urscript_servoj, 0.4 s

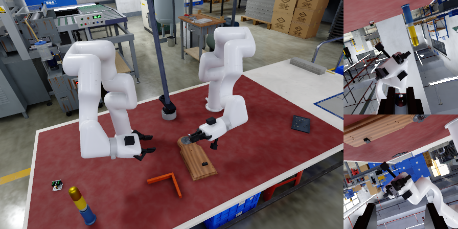R joints -31 -1 5 142 59 90 -123, 398 -262 204, 2 95 -33, -92 14 37, 53. L joints 16 16 7 132 104 71 13, 447 -52 192, -1 -99 -12, 95 -5 30, 11. Camera 1057 -404 858, -74 30 -60, 41 91 -6
servoj([-0.5476, -0.0106, 0.0887, 2.4735, 1.0247, 1.5722, -2.1397]) # right
rq_move(104) # right
servoj([0.2793, 0.2794, 0.1194, 2.2987, 1.8160, 1.2392, 0.2340]) # left
rq_move(222) # left

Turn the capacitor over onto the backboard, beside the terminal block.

servoj([-0.6288, -0.0591, -0.0020, 2.4329, 0.7463, 1.5167, -1.8710]) # right
servoj([0.3627, 0.1905, 0.1212, 2.2369, 1.6248, 0.9556, -0.0726]) # left
rq_move(255) # left
